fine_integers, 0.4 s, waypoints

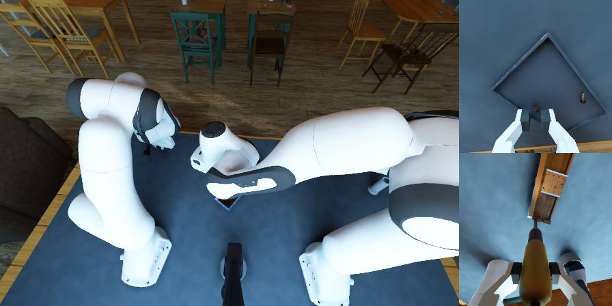R 274 83 228, 0 0 -100, -34 -94 0, 34. L 549 462 31, 0 0 -100, 19 98 0, 14. Camera -87 7 904, 58 5 -81, 9 -100 0
27417,8349,22813,30906,-5407,2,3386,54912,46212,3147,-2939,-31277,62,1363

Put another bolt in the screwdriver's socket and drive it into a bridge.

27318,8338,22413,30938,-5394,6,0,54907,46219,3147,-2939,-31276,63,1363
